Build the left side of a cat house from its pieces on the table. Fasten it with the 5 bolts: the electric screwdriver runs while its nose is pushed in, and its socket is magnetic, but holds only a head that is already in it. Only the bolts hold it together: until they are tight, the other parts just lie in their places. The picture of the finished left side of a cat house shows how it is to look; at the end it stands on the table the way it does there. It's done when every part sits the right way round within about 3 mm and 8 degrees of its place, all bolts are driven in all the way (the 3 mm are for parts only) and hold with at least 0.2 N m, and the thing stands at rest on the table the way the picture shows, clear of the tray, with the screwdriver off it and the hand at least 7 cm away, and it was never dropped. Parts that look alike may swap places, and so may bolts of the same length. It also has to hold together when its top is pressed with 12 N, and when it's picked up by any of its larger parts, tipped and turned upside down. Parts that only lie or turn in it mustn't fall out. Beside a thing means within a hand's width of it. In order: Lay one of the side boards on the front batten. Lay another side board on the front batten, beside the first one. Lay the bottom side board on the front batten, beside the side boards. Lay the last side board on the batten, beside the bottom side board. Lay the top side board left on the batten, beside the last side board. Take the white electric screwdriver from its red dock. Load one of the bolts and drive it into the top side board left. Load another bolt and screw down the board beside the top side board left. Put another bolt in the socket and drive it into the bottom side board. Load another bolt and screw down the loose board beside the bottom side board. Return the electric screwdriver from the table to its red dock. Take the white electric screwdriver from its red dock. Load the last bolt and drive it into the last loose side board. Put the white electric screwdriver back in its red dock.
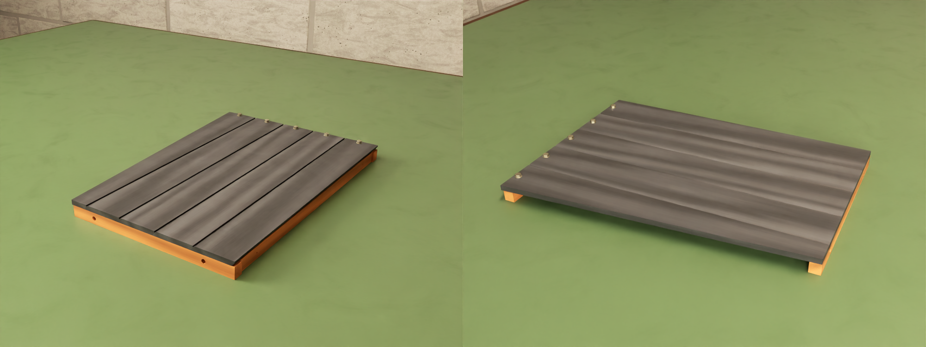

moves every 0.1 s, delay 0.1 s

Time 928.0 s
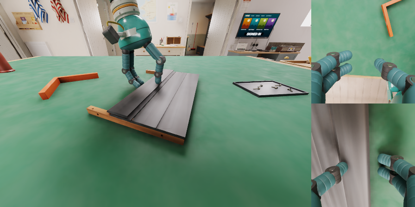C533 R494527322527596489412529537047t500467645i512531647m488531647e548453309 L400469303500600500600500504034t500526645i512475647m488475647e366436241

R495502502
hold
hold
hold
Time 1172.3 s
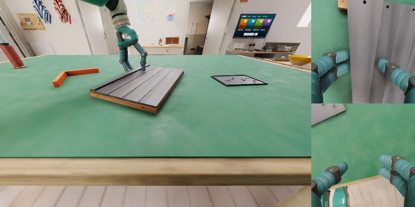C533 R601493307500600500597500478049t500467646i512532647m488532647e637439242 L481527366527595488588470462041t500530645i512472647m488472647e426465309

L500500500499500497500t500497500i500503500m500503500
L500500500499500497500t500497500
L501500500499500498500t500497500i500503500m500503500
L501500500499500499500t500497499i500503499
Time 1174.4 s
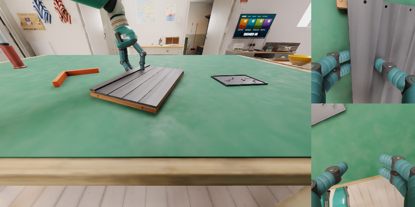C533 R601493307500600500597500478049t500467646i512532647m488532647e637439242 L481527366531594486586466463034t500526646i512475647m488475647e426466309

hold
hold
hold
hold
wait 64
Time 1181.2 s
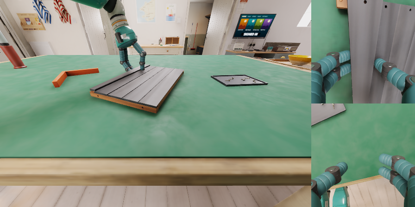C533 R601493307500600500597500478049t500467646i512532647m488532647e637439242 L481527366531594486586466463034t500526646i512475647m488475647e426466309

hold
hold
hold
hold
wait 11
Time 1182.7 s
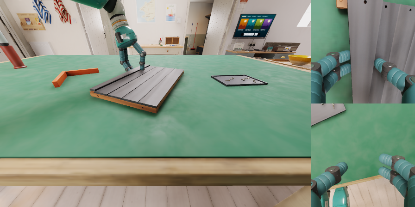C533 R601493307500600500597500478049t500467646i512532647m488532647e637439242 L481527366531594486586466463034t500526646i512475647m488475647e426466309

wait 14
L499500500
hold
L498500501
L498500501
L498500501
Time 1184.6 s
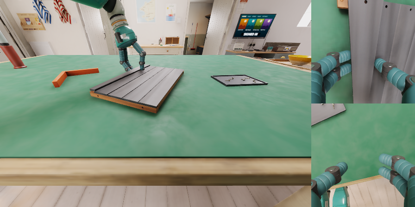C533 R601493307500600500597500478049t500467646i512532647m488532647e637439242 L480527366531594486586466463034t500526646i512475647m488475647e426466309

L498500501
L497500501
L497501501
L497502501
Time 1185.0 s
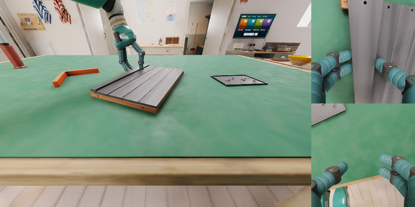C533 R601493307500600500597500478049t500467646i512532647m488532647e637439242 L480527366532594486586465463035t500527646i512475647m488475647e426466309

L497501501
L497501501
hold
hold
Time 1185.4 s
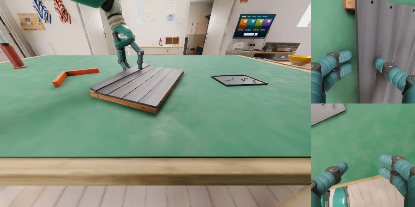C533 R601493307500600500597500478049t500467646i512532647m488532647e637439242 L478527367532594486586465463034t500526645i512475647m488475647e425466309

hold
hold
hold
hold
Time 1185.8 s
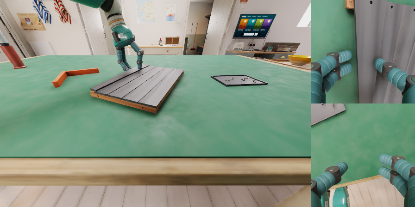C533 R601493307500600500597500478049t500467646i512532647m488532647e637439242 L478527367532594486586465463034t500526645i512475647m488475647e426466309

L500502500
hold
hold
hold
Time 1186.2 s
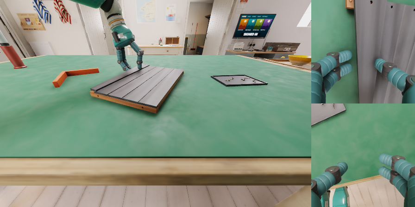C533 R601493307500600500597500478049t500467646i512532647m488532647e637439242 L478527367532594486586465463034t500526645i512475647m488475647e425466309

hold
hold
hold
hold
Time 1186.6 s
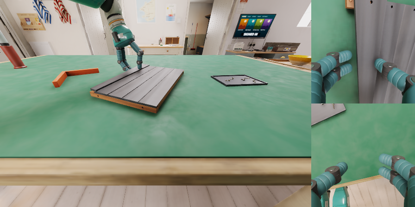C533 R601493307500600500597500478049t500467646i512532647m488532647e637439242 L478527367532594486586465463034t500526645i512475647m488475647e425466309

hold
hold
hold
hold
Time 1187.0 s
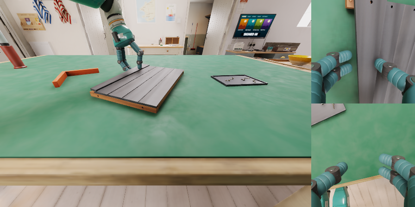C533 R601493307500600500597500478049t500467646i512532647m488532647e637439242 L478527367532594486586465463034t500526645i512475647m488475647e425466309

hold
hold
hold
hold
